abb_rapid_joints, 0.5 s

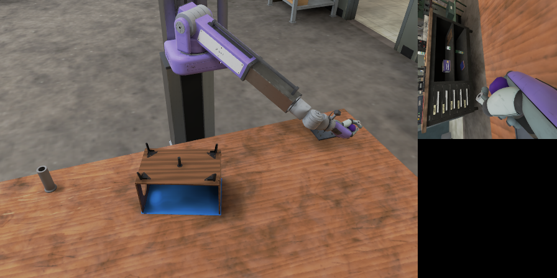R joints -34 67 211 79 -44 30, 588 579 97, -36 93 3, 65 27 -71, 0, tips 36 66 102, 19 31 73, 6 29 74, -8 26 70, -20 27 70. Torso joints 695. Base. Camera 1567 -364 1031, -74 20 -64, 29 96 -3
MoveAbsJ [-34.1,66.7,211.0,78.9,-44.5,30.0], vmax, fine, tool0;
g_MoveTo 0.0;
Set_thumb [36.0,65.6,101.6];
Set_index [18.8,31.5,73.5];
Set_middle [5.8,28.7,73.9];
Set_ring [-8.3,25.6,69.5];
Set_little [-20.3,27.1,69.7];
Set_torso [695.0];
Set_base [0.0,0.0,0.0];

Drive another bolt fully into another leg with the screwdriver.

MoveAbsJ [-34.0,66.9,218.6,75.9,-45.5,34.6], vmax, fine, tool0;
Set_thumb [34.0,70.6,98.6];
Set_index [19.4,30.4,59.5];
Set_middle [5.7,28.8,72.9];
Set_ring [-8.6,28.6,53.6];
Set_little [-16.4,27.0,52.6];
